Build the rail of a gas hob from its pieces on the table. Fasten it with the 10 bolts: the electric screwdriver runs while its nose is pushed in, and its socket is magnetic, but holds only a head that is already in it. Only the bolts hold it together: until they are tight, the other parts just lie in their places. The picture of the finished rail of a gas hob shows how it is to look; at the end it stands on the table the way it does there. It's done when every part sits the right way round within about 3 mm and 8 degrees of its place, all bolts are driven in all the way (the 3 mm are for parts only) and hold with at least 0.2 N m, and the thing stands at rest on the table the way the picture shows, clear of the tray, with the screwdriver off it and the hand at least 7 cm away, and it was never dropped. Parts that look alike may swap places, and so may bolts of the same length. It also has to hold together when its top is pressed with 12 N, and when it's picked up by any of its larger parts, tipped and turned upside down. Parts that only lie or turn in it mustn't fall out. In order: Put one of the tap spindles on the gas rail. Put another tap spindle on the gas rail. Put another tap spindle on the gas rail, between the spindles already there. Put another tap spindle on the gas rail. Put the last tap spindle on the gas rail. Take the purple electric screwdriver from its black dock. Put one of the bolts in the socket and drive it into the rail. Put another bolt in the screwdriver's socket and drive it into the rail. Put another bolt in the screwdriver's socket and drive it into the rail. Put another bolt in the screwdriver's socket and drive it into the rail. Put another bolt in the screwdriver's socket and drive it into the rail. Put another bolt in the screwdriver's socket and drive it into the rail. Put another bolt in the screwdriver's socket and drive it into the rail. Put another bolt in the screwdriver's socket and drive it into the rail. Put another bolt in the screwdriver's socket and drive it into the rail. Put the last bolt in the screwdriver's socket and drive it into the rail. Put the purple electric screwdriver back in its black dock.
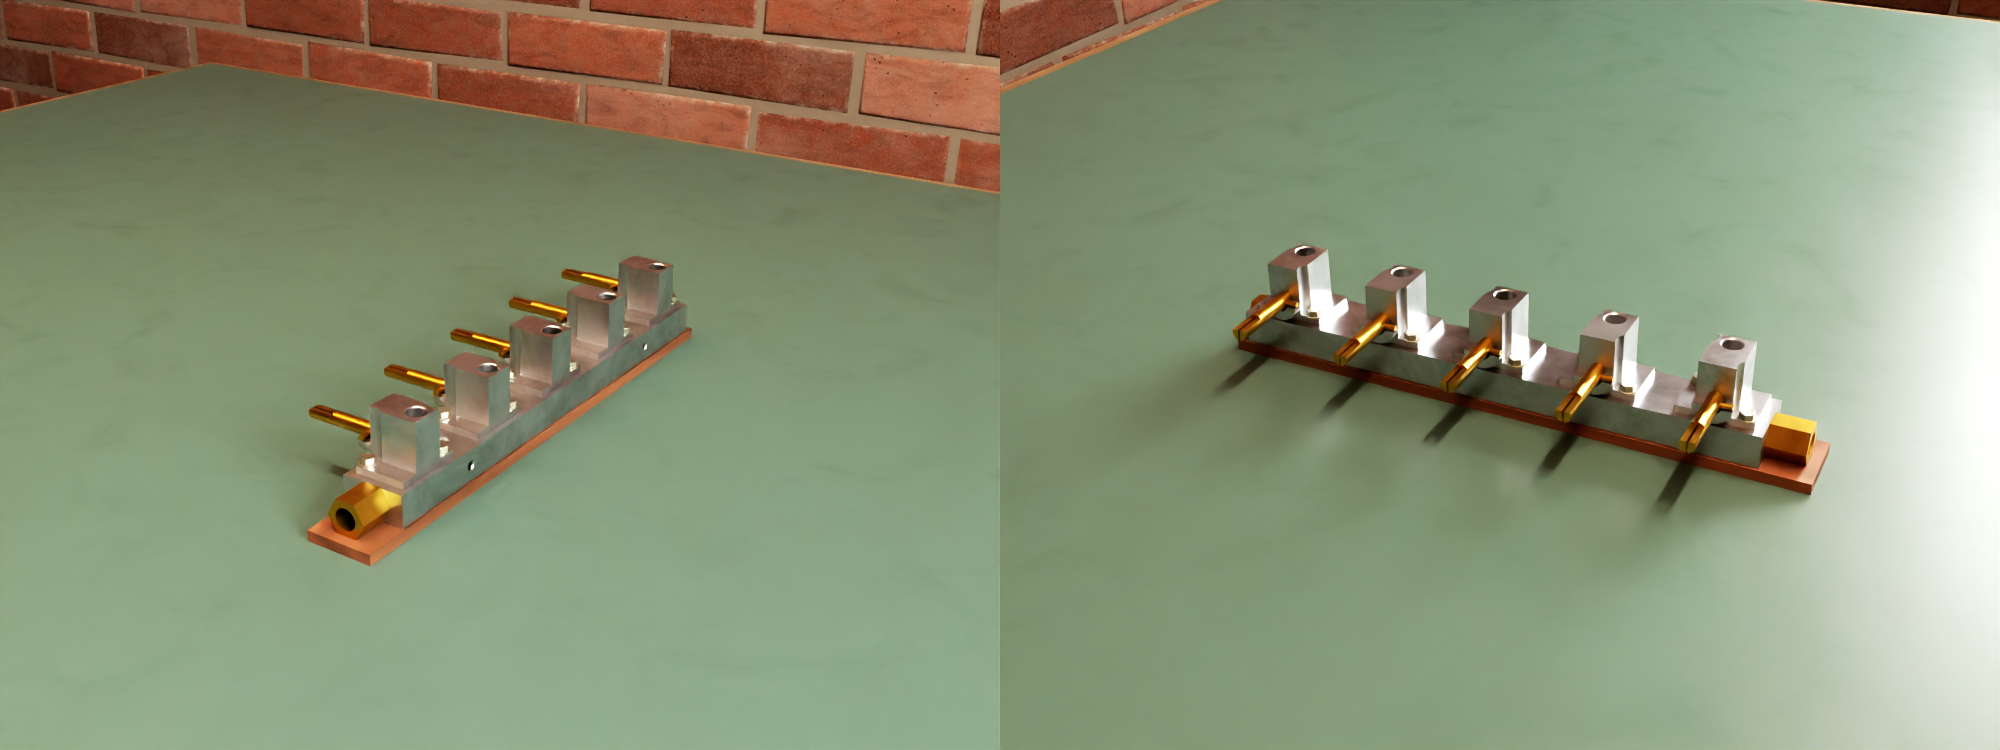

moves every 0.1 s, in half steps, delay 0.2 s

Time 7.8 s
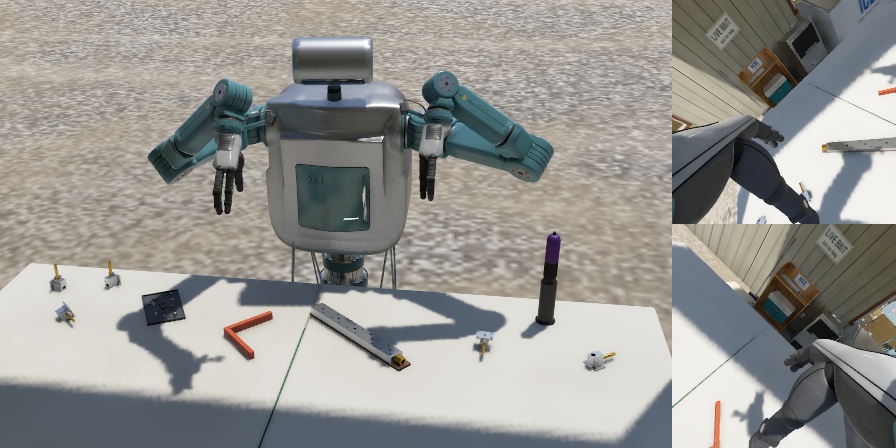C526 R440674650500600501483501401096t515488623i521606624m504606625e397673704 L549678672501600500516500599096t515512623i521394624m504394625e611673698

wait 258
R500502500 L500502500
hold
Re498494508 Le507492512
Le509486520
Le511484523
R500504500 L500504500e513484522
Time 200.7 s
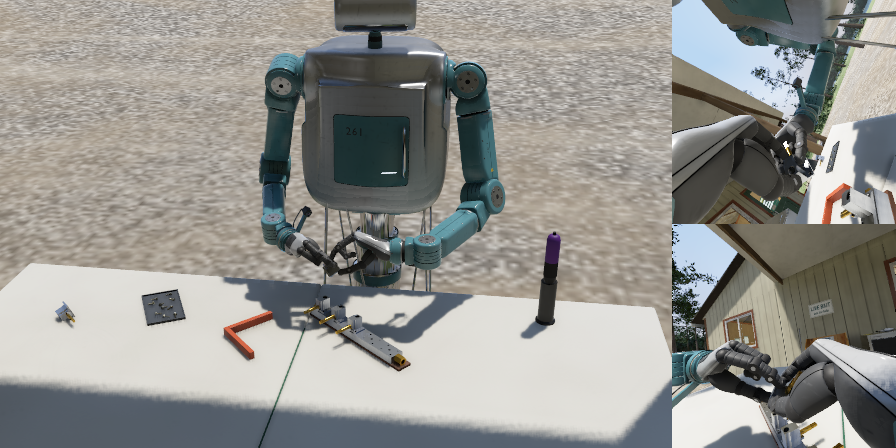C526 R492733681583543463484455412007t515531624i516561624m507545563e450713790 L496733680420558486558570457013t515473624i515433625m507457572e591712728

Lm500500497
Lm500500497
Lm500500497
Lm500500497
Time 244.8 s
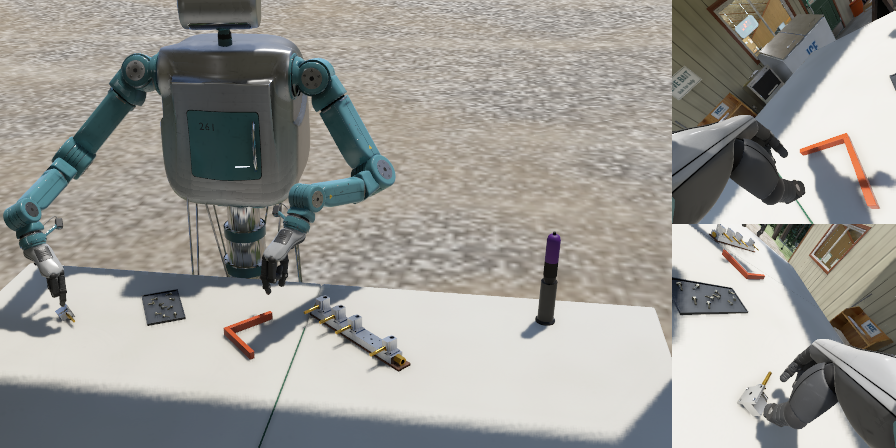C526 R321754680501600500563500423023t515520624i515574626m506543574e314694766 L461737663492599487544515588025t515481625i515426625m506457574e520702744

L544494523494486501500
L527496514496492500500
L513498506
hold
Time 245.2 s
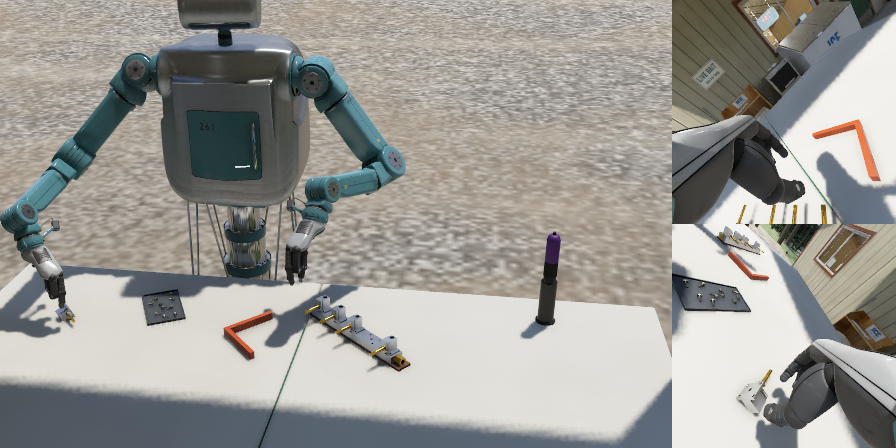C526 R320754679500600500565500424023t515520624i515574626m506543574e315693764 L472735668492598481533521592025t515481625i515426625m506457574e527700757

hold
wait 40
R498508501
R498520504502504499500
R499532505502506499500
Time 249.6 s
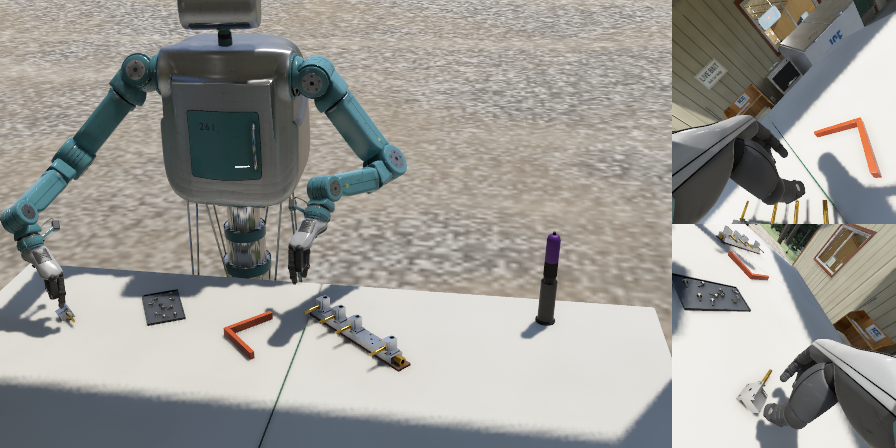C526 R320754679500600500565500424023t515520624i515574626m506543574e315693764 L473735669493598480532521592025t515481625i515426625m506457574e528700759

R498540504
R498536504500502500500
R499524503
R501516502
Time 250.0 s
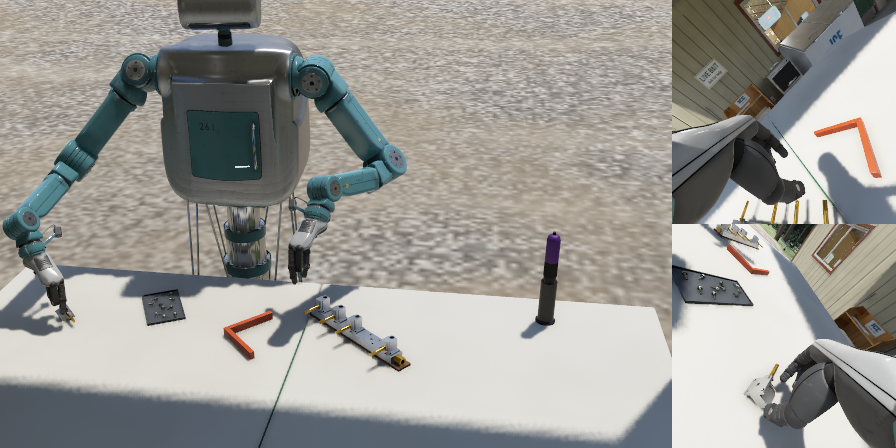C526 R320761680500600501563500422023t515520624i515574626m506543574e317695763 L473734669493598480532521592025t515481625i515426625m506457574e528700759

R501510502
R501506502
hold
hold
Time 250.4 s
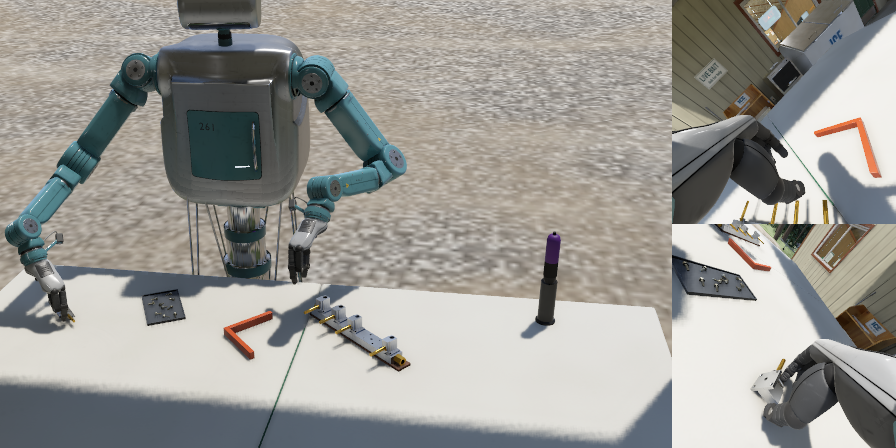C526 R320765681501600501563500422023t515520624i515574626m506543574e319696762 L473734669493598480532521592025t515481625i515426625m506457574e528700759

Rt500503500i500496500
Rt501504499i501495499m500500499
Rt500509499i501491499m500500497
Rt501513497i502488497
Rt500508499i501492499m500500497
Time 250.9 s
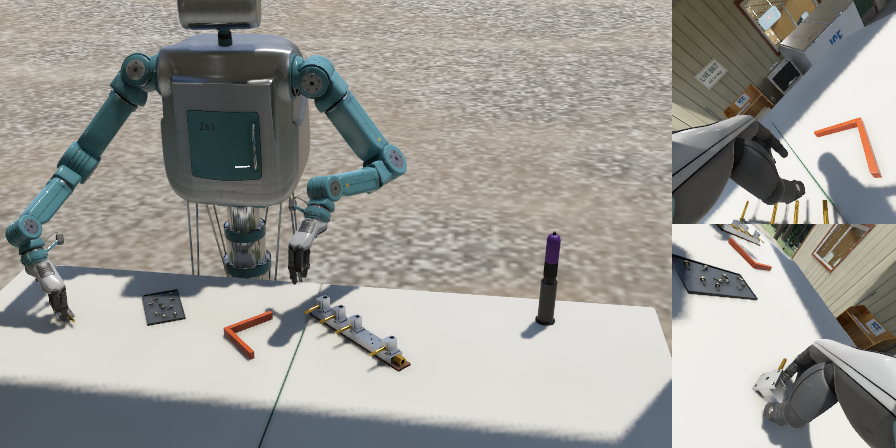C526 R320765681500600501563500422020t515522624i515571625m506543574e319696763 L473735669493598480532521592025t515481625i515426625m506457574e528700759

Rt501509498i501491498m500500497
Rm500500497
Rt501511498i501489497m500500497
Rm500500497
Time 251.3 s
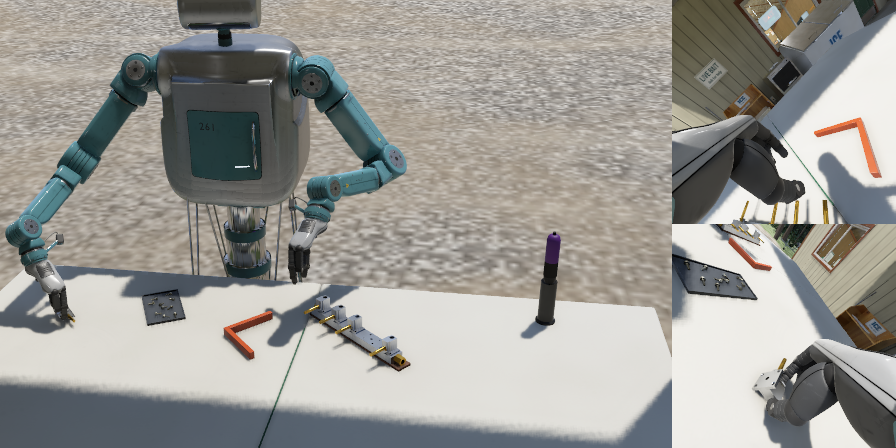C526 R320765681500600501563500422013t515527624i516567625m506544570e319696763 L473735669493598480532521592025t515481625i515426625m506457574e528700759

Rt501511498m500500497
Ri501489497m500500497
Rm500500497
Rm500501498
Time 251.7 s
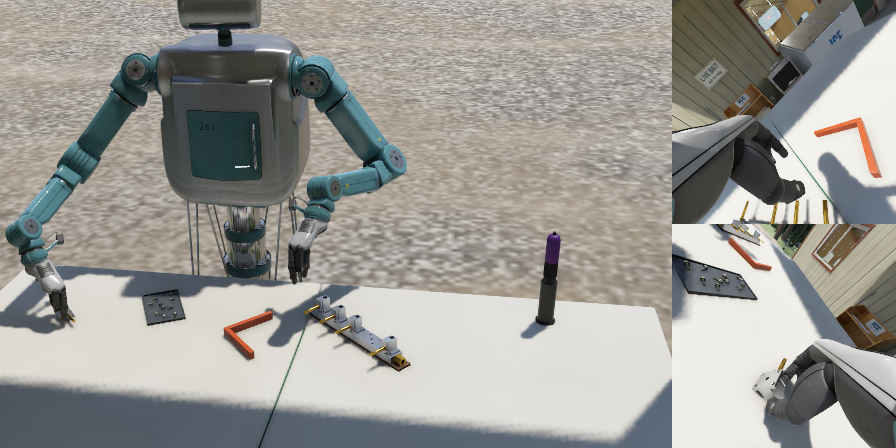C526 R320765681500600501563500422012t515528624i516566625m506544566e319696763 L473734669493598480532521592025t515481625i515426625m506457574e528700759

hold
Rm500501499
hold
hold
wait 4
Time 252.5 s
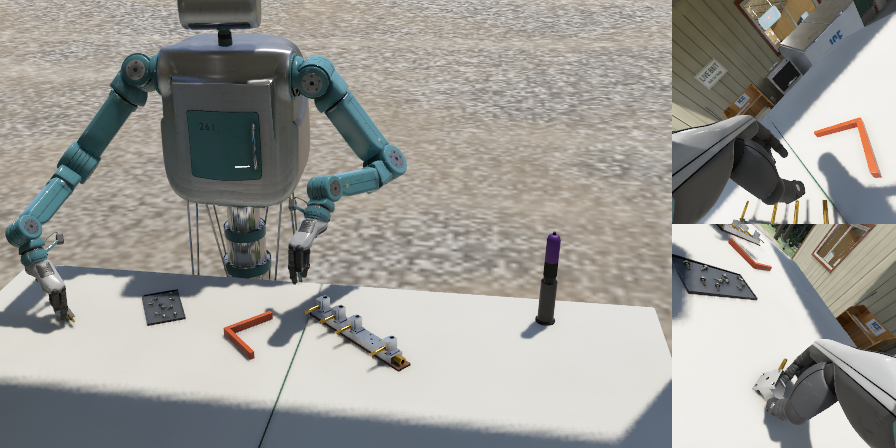C526 R320765681500600501563500422013t515528624i515566625m506545563e319696763 L473735669493598480532521592025t515481625i515426625m506457574e528700759

Rt500511497
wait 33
Rt500512497
hold
hold
hold
hold
hold
hold
hold
hold
hold
hold
hold
hold
hold
R500492500 L491500505499504498500
R502482499 L480498509497510495500t500499500
R504470500504504495500 L461496521493522488500t500496499i500502500
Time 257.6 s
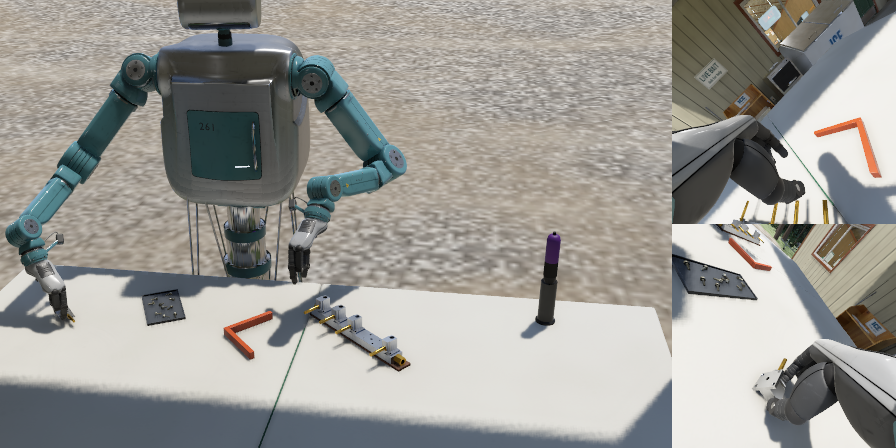C526 R320765681500600501563500422013t515528624i515566625m506545563e319696763 L473735669493598480532521592025t515481625i515426625m506457574e528700759

R512462500509510488500 L442494532491534480500t501492499i501506500m500500498
R523464500517516478500 L429492537488542475500t501489498i501509499m500500497
R533474504527522470500 L421494539485546474500t501489498i501510498m500500497
R541482506533528465500 L418496541483546475500t499504501i499497501m500500502
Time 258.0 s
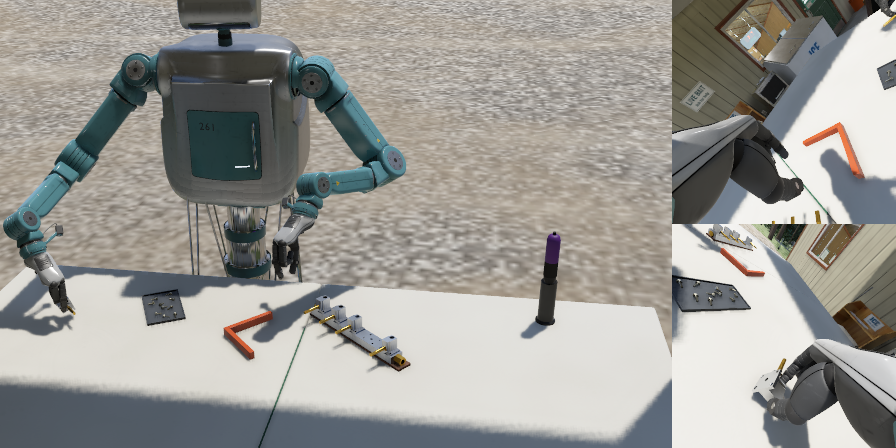C526 R322758681507600505559501419013t514528624i515566625m506545563e317695764 L463733674500597475552521583018t515476624i516429625m506457573e528700757

R545486509536530463500t502512497 L417496544483546475500i499495501m500500502
R546488510539530463500 L415494545481546476500m500500502
R546488510540528465500 L415494545480546477500t500502500
R545486509541528467500 L415492545478546478500
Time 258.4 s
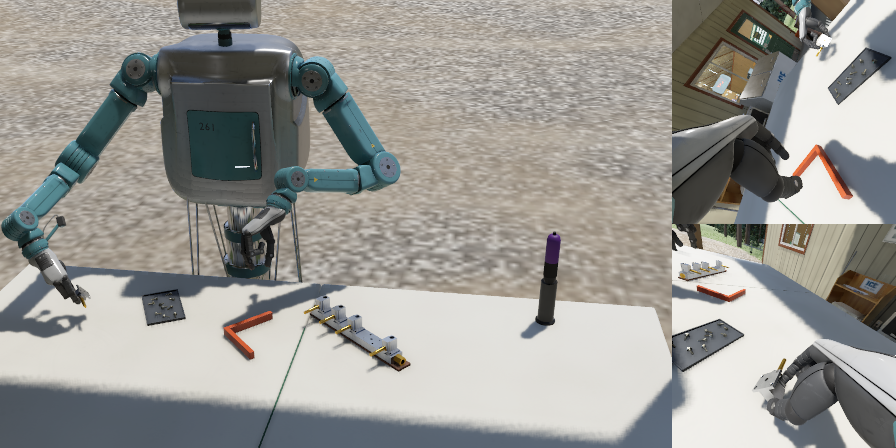C526 R332754683535590525542509410013t514528624i515566625m506545563e318694760 L446732683507592461580517557018t515476624i516430625m506457574e524702753

R545484509544528467500 L416492547476546479500
R545488509546526468500 L415496545476544479500i499501500
R545490506547526470500 L414498543474544480500
R548492507549526473500 L416496542473544481500i500501500
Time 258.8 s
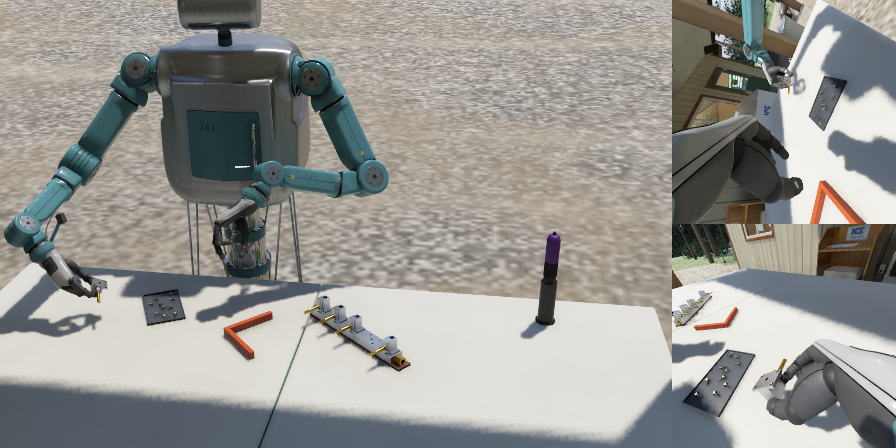C526 R342750686562568540527529408013t515528624i515566625m506545563e321695756 L427730692506582443597510524019t515477624i515430625m506457574e516705748

R548492511549524476500 L419494543471544482500
R549490513550522478500 L423494543471542482500
R551490512551520477500 L428494540472538484500
R548488511555520479500 L443494529479530487500
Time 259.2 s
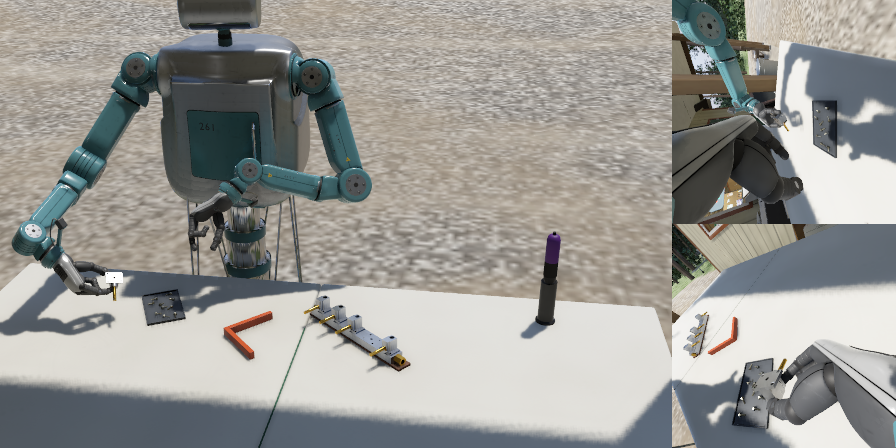C526 R353747688581537546519556420013t515528624i515566625m506545563e326696753 L409729701496568427600497491018t515477624i515430625m506457574e505708743

R547488512556520481500t501512497 L460496519486522492500
R548490514555518484500 L481498511494512497500
R551490512556516485500 L493498504497504499500
R551488512557514487500
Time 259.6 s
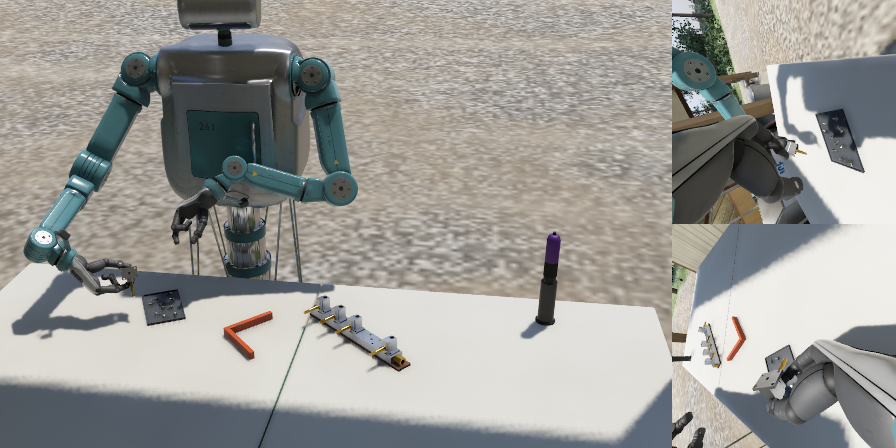C526 R364744690591506542520582446013t515528624i515567625m506545563e330698751 L398728706485557419595486472018t515477624i515430625m506457574e497709739

R550488515558512489500
R549488516559510491500
R550488515559510491500
R550486515560508492500
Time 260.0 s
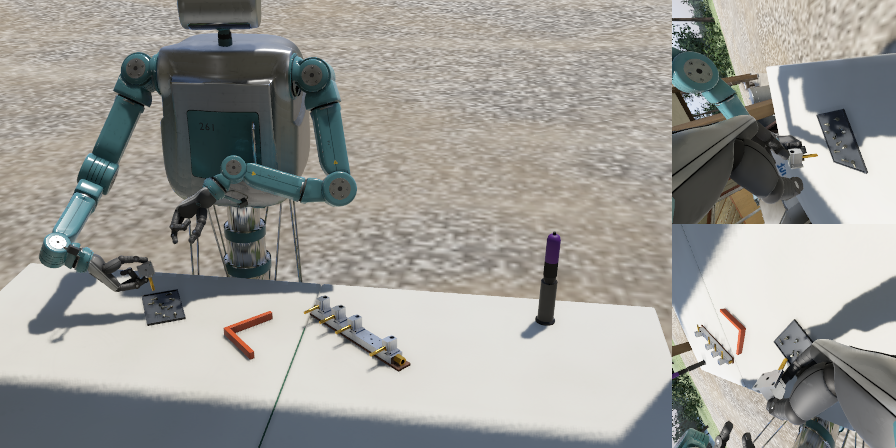C526 R377740693594479528525596488013t515528624i515567625m506545563e335701752 L397727706485557419595485472018t515477624i515430625m506457574e496709738

R549482516560506495500
R549482516559504498500
R548484514555502498500
R538488510544502500500
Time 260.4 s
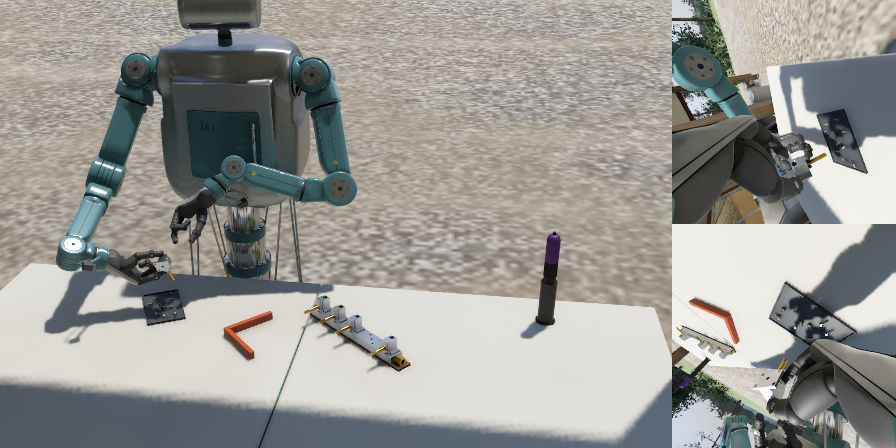C526 R386737695594467512529593524013t515528624i515567625m506545563e339703752 L397727706485557419595485472018t515477624i515430625m506457574e496709738

R525492506530500499500
R514496504516500500500
hold
R500500500
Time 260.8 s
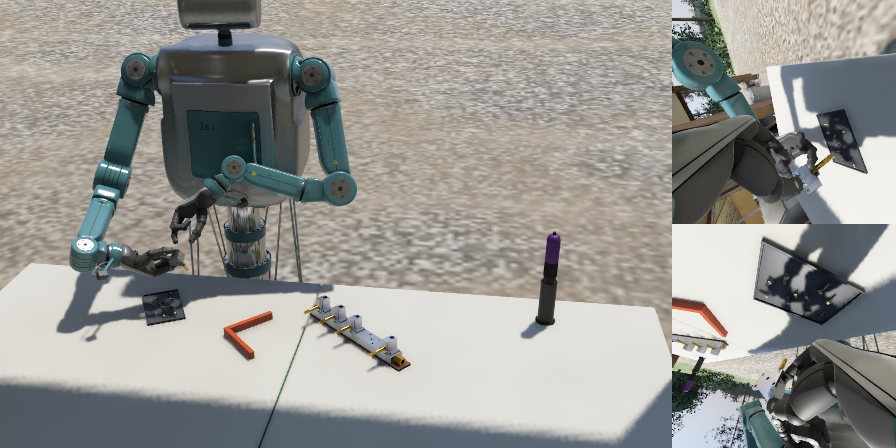C526 R393734697594465502530582549013t515528624i515567625m506545563e343704753 L397727706485557419595485472018t515477624i515430625m506457574e496709738

hold
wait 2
Ri502489498
hold
hold
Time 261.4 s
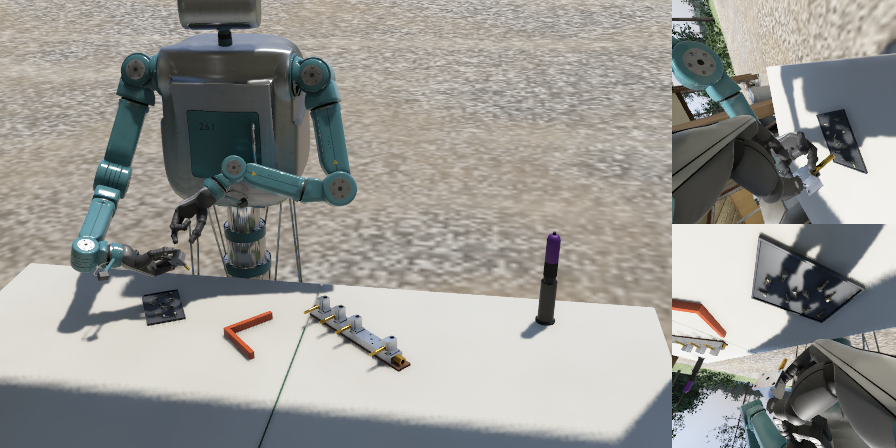C526 R394734697594465501530581550013t515528624i515567625m506545563e343705753 L397727706485557419595485472018t515477624i515430625m506457574e496709738

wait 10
Rt501511497
hold
hold
hold
hold
hold
L501504497
L497510488
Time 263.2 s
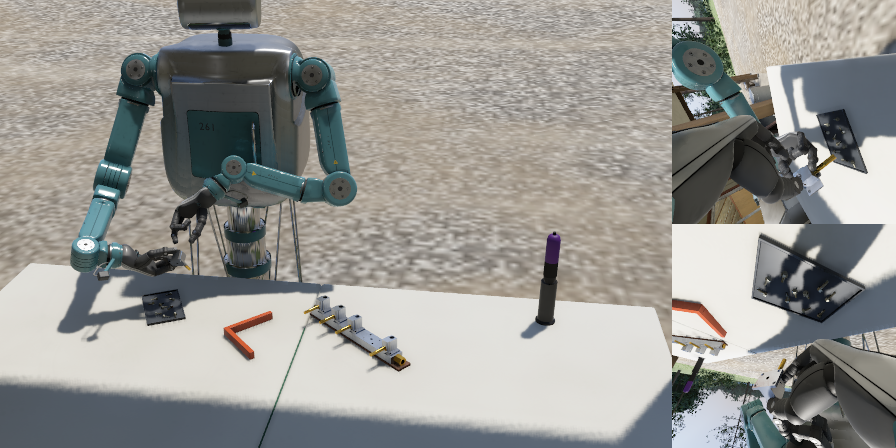C526 R394734697594465501530581550012t515529624i515567626m506545563e343705753 L397727706485557419595485472018t515477624i515430625m506457574e496709738

L496516477500502500500
L496522470
L498522469
L497516479
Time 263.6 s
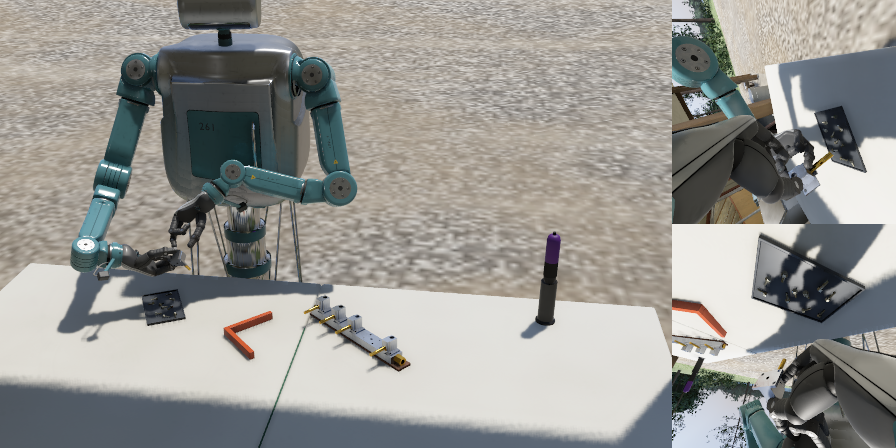C526 R394734697594465501530581550012t515529624i515567626m506545563e343705753 L397730703484557419595485471018t515477624i515430625m506457574e496708737

L497510488
L498506492
L500504496
hold
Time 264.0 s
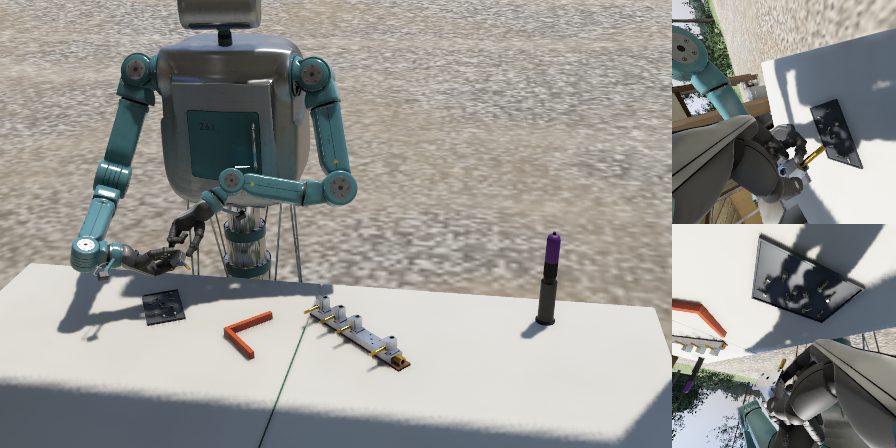C526 R394734697594465501530581550012t515529624i515567626m506545563e343705753 L396733699484557419595485471018t515477624i515430625m506457574e496707736

hold
Lt500499500
hold
Lt500495499i500504499
Lt501491498i501509498m500500497
Lt501488497i501512497
Lt501491498m500500497
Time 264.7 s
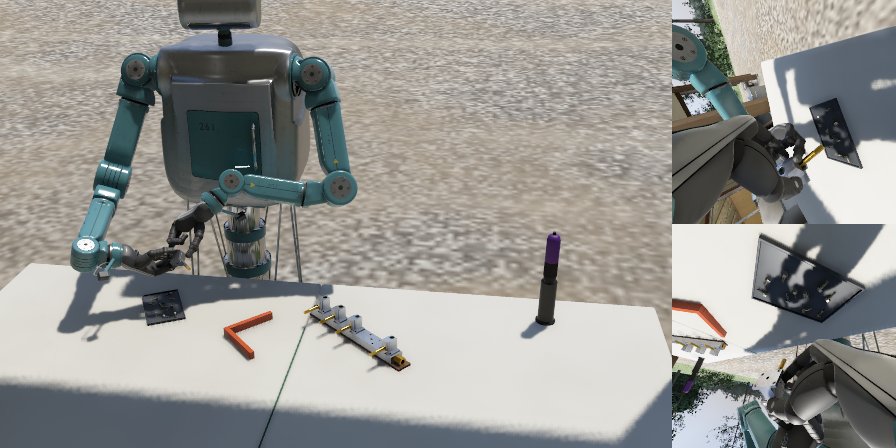C526 R394734697594465501530581550012t515529624i515567626m506545563e343705753 L396733698484557419595485471016t515475624i515431625m506457574e496707736

Ri501488496 Lt500493499i501507499m500500497
Li501507499m500500497
Lt500493498i501508498m500500497
Ri502488497 Lt500492498i501510497m500500497
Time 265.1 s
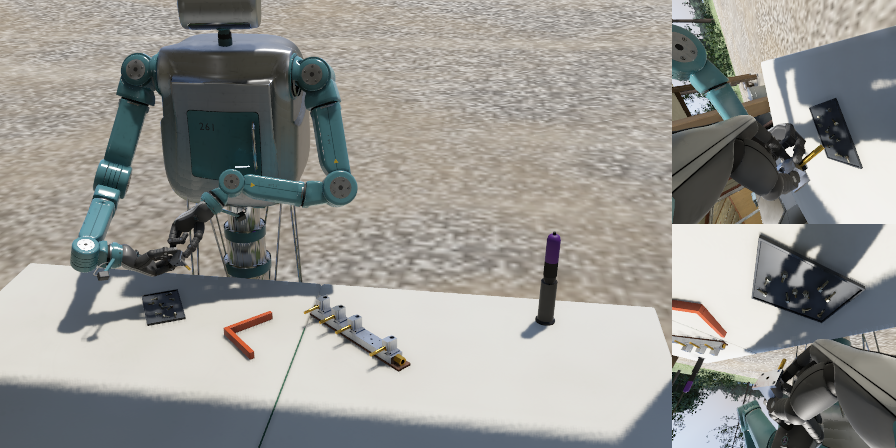C526 R394734697594465501530581550012t515529624i515567625m506545563e343705753 L396734698484557419595485471006t516468623i516437624m506457570e496707736

Lm500500497
Lm500500497
Lt501491498m500499498
Lm500499498
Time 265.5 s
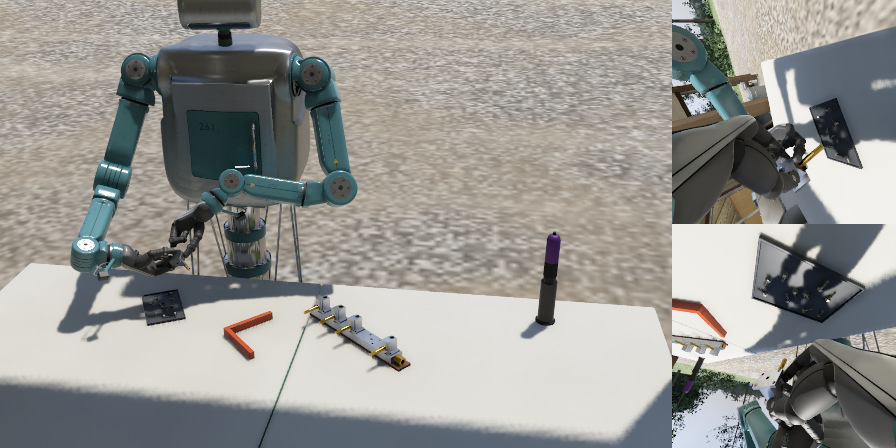C526 R394734697594465501530581550012t515529624i515567625m506545563e343705753 L396733698484557419595485471006t516468623i516438624m507457565e496707736

hold
Lm500499499
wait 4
Lt500491497
Li502510497
hold
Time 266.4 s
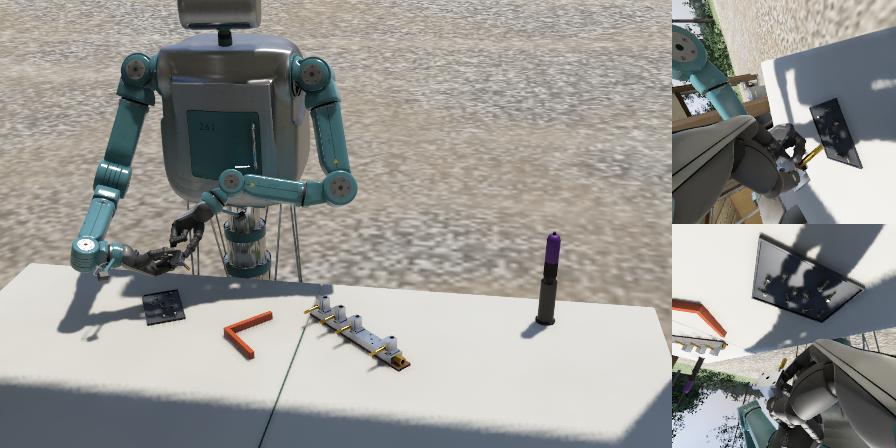C526 R394734697594465501530581550012t515529624i515567625m506545563e343705753 L396733698484557419595485471006t516468623i516438624m507455563e496707736

hold
Lt500491498
hold
hold
hold
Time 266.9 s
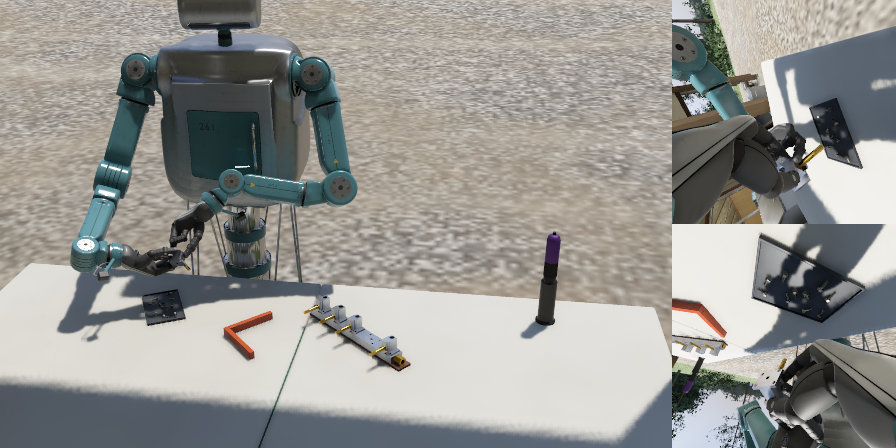C526 R394734697594465501530581550012t515529624i515567625m506545563e343705753 L396733698484557419595485471006t516468623i516438624m507455563e496707736

hold
hold
hold
hold
hold
hold
hold
hold
hold
hold
hold
hold
hold
Lt501490497
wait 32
Li501510498
hold
hold
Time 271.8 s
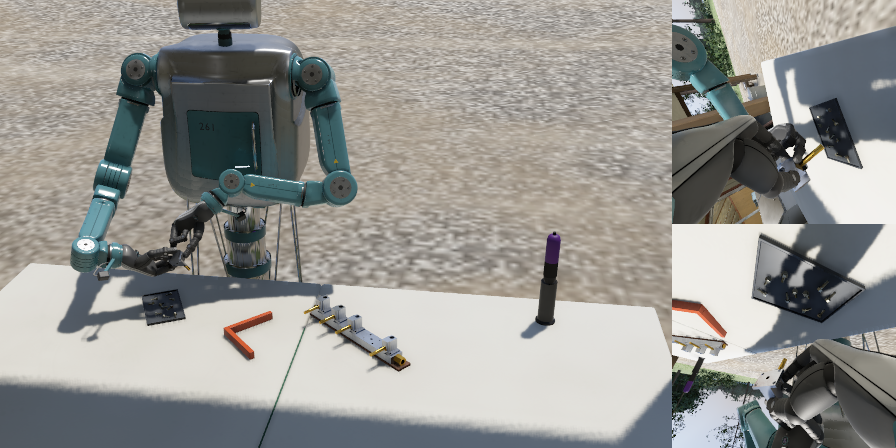C526 R394734697594465501530581550012t515529624i515567625m506545563e343705753 L396733698484557419595485471006t516468623i516438624m507455563e496707736

Rt500511497 Li501510497
Rt500506499i501493499
Rt500501500i500499500
Rt500499500i500501500
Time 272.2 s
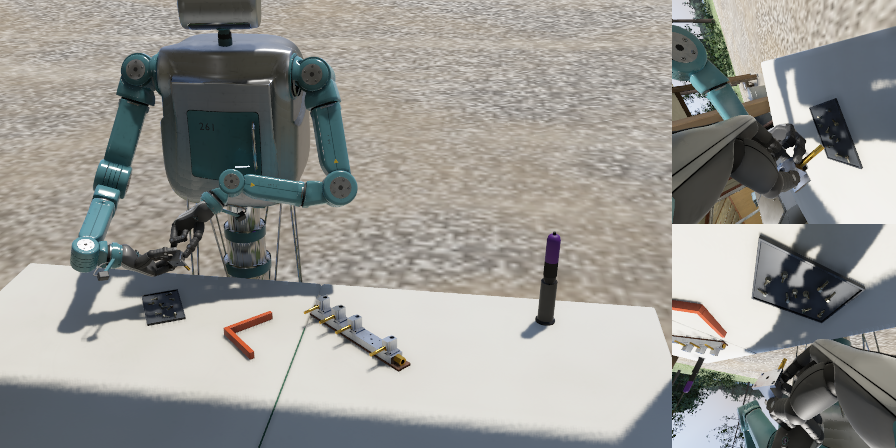C526 R394734697594465501530581550012t515529624i515567625m506545563e343704753 L396733698484557419595485471006t516468623i515438625m507455563e496707736

Rt500499500i500502500
Rt500498500i500502500
Rt500497500i500502500
Rt500493500i500505500m500499504
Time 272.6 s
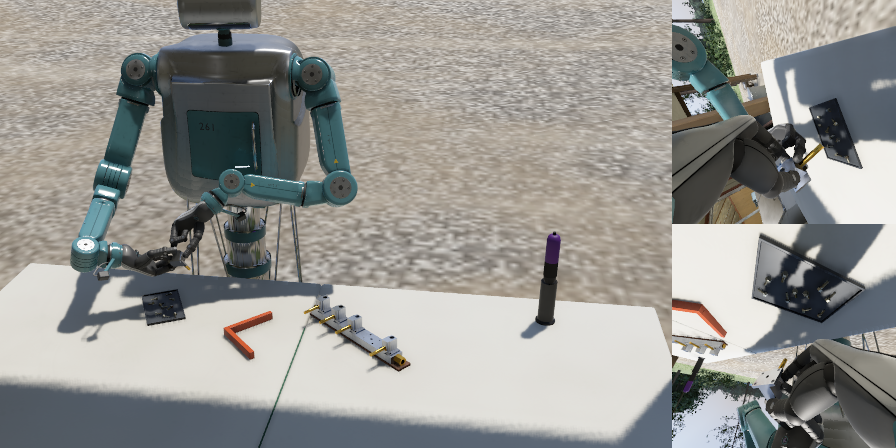C526 R394734697594465501530581550015t516527624i515570625m506545563e343704753 L396734698484557419595485471006t516468623i515438625m507455563e496707736

Ri500504500m500498507
Rt500495500m500498507
Rm500500506
Rm500501505 Lt500490497
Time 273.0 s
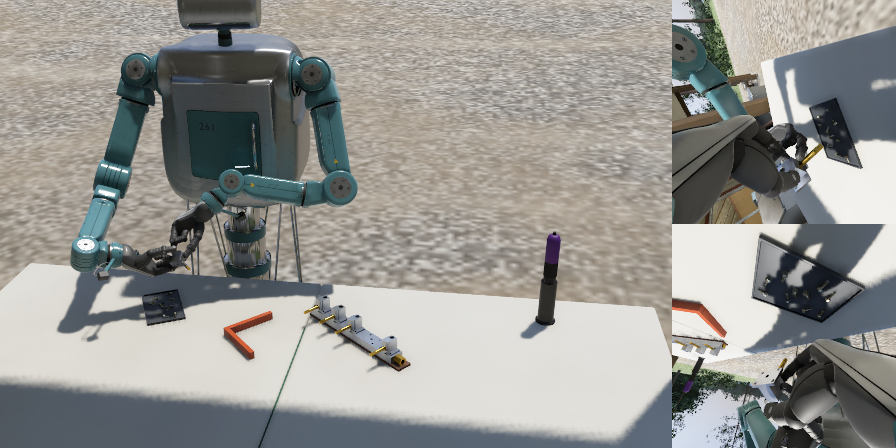C526 R394734697594465501530581550023t515521624i515574625m506543568e343705753 L396734698484557419595485471006t516468623i515438625m507455563e496707736

hold
R496502500
R487504501
R472508500 L505500497503498501500
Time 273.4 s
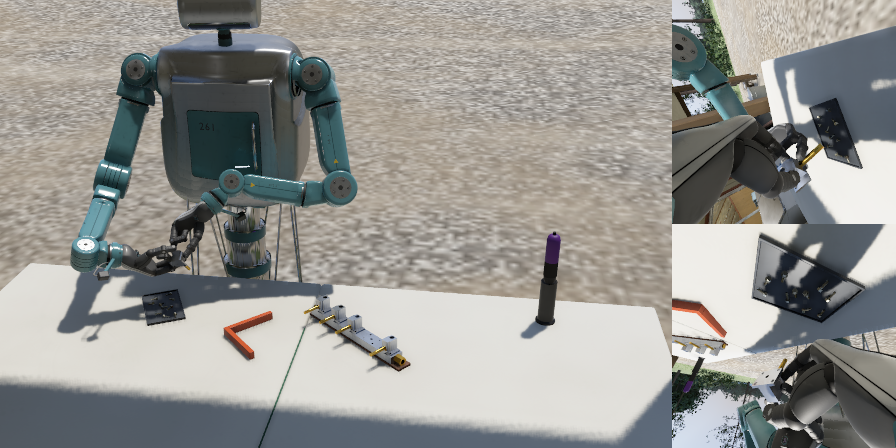C526 R393734697594465501530581550025t515519624i515575625m506544574e343705753 L396734698484557419595485471006t516468623i515438625m507455563e496707735

R457514498496500500500 L516502491507490500500
R451516496487502501500 L534502480515480503500
R454512497474504504500 L560502467526468505500
R459506497462506506500 L577504457535458508500
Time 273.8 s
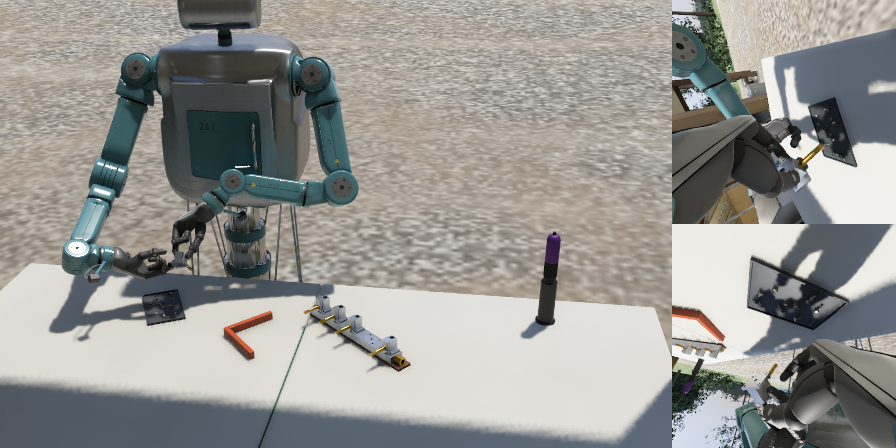C526 R386737697594465502530583548025t515519624i515575625m506544574e341703751 L399734697488560421596487475006t516468623i515438625m507455563e497707736

R464500493449506509500e466504536 L585504455536450507500
R468496493442506511500 L587504454535448508500
R468494493440504512500 L587506454531446510500
R469494495440502517500 L588506453529444511500
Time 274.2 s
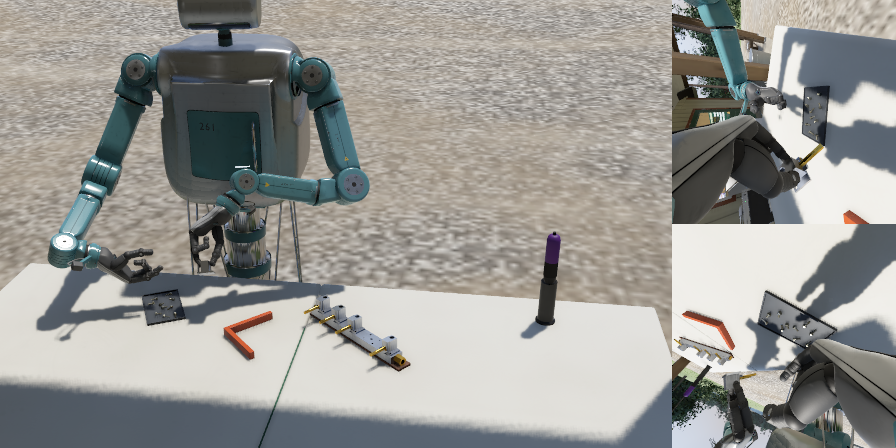C526 R378738696596472508526595518025t515519624i515575625m506544574e335703756 L416735688507578438600495505006t515468623i515438625m507455563e503706738

R469494495441502518500 L590506452527444510500t500491497
R470494497442500520500 L588506453525442511500
R468494498444498523500 L587506454522442510500
R470492497445496525500 L588506456519442509500t500489497i502512496
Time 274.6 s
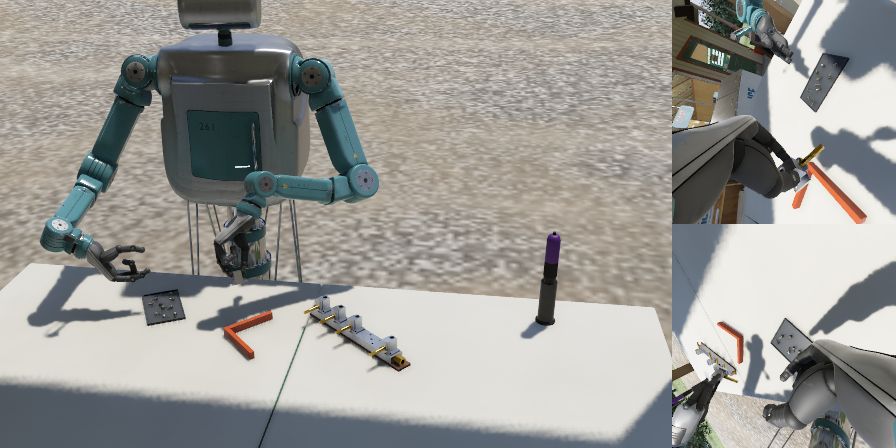C526 R371737695598490516514596474025t515519624i515575625m506544574e329704765 L436737679521590463590497544006t515468623i515438625m507455563e509705740

R472490496447494529500 L591506458518440510500
R473490493450494529500 L594508459513438511500
R472492496454492532500 L590510456511438510500t501489497i502511497
R473492497453490535500 L589508455508438509500
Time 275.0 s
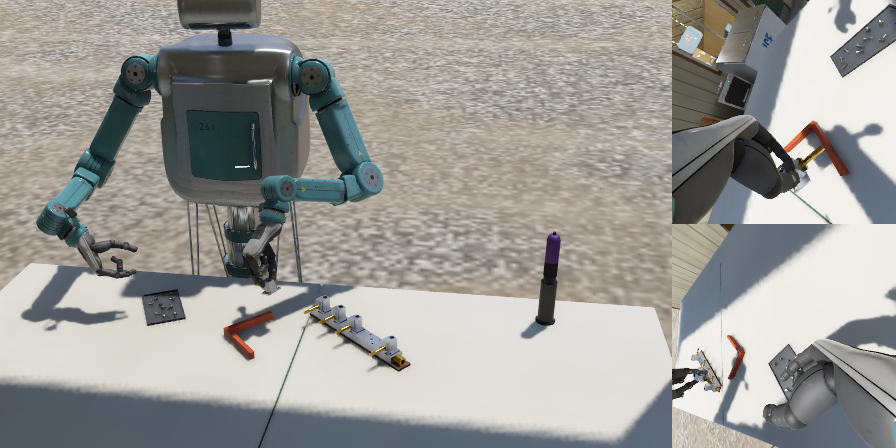C526 R365736694597517518497579438025t515519624i515575625m506544574e325704774 L455739670524596488562494578006t515468623i515438625m507455563e512705742

R472492496455490538500 L594506454506438510500
R472492496456490540500 L597508457503438510500
R473490497458488543500 L598510458499438510500e504496495
R474490499459486545500 L596510458495438508500
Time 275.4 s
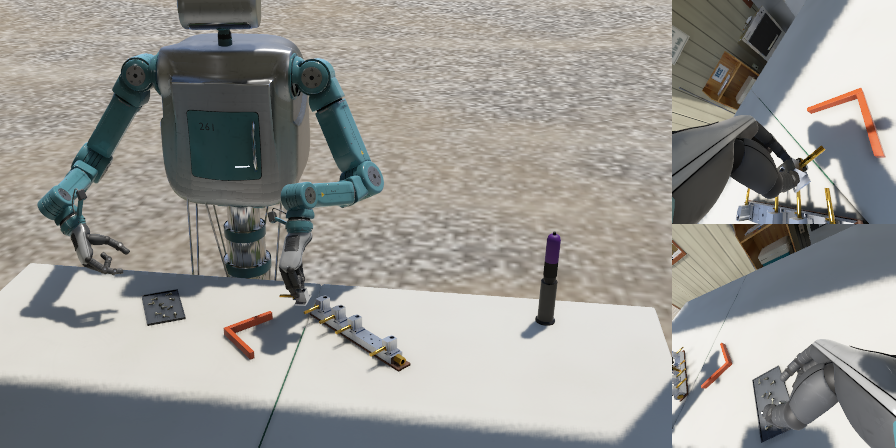C526 R358735693586548514485550415025t515519624i515575625m506544574e321703780 L475741661518598504521492598006t515468623i516438625m507455563e512705742

R474492499463486547500 L595512456494438506500
R474494499467488550500 L591512458492438507500
R474494499469488550500 L590510459488440507500
R476494498472488551500 L583510460487444505500
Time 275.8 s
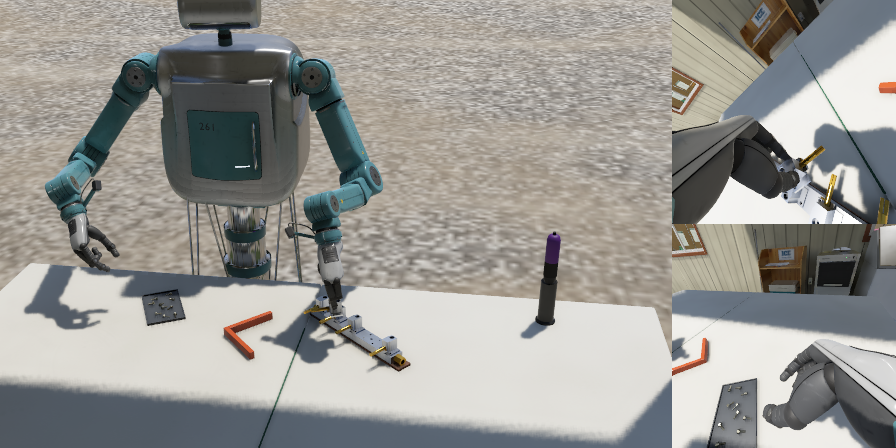C526 R351735692559581501483514402025t515519624i515575625m506544574e317700788 L498744651507599508469494595006t515468623i516438625m507455563e511704740

R477496497477488551500 L574516468489452504500
R479496496478488550500 L552522479489464502500t502489497
R480498498481488551500 L529532490493480500500
R483498498485490546500 L509532495
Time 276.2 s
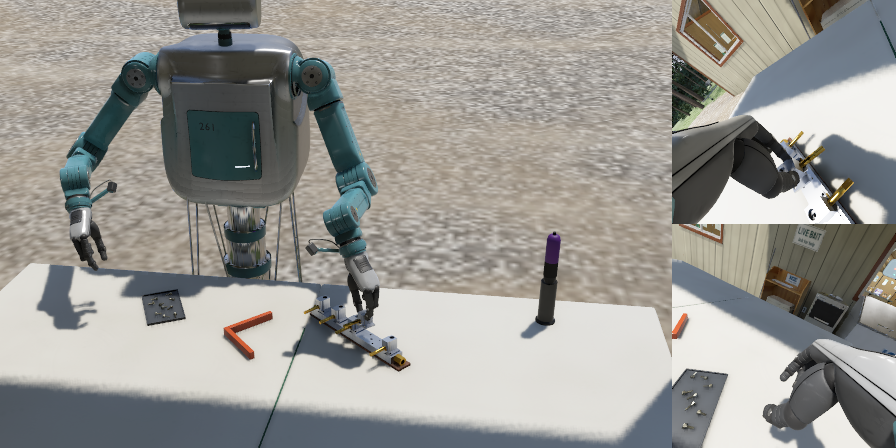C526 R345734691530595489490492401025t515519624i515575625m506544574e316699791 L513747645501600502439499580006t515468623i516438625m507455563e509704737

R487498498490494534500 L502524499
R493500500493496520500 L500516500499500498500
L500512500
L500506500
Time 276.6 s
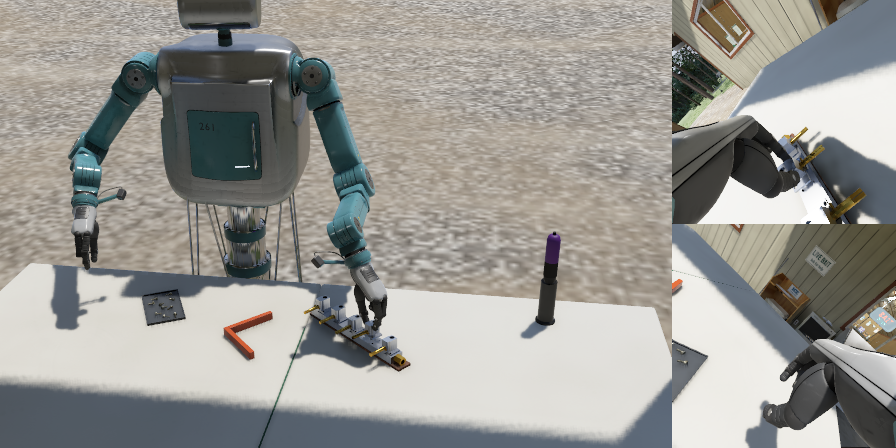C526 R341734690502598481500481402025t515519624i515575625m506544574e316699793 L515753644501600500435500576006t515468624i516438625m507455563e507704736

L500502500
hold
hold
hold
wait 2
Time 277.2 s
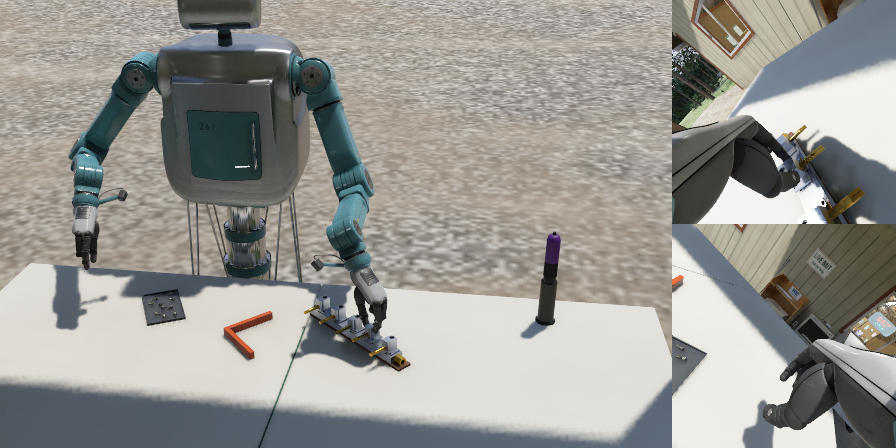C526 R341734691500598480501480402025t515519624i515575625m506544574e316699793 L515754644501600500435501576006t515468624i516438625m507455563e506705736

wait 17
L498500501498498501500
L499502503496496505500
L499502503494494506500
L499504503
L498504501
L499504498
